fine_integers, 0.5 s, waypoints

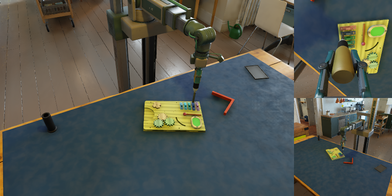R 636 18 196, 0 0 -100, 86 -51 0, 34. Base. Camera 1320 -602 872, -66 33 -67, 45 90 0
63597,1769,19591,-27324,-15489,-29,3418,0,0,0

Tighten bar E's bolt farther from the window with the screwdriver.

63523,1731,19379,-27321,-15492,-36,2446,1,16,0
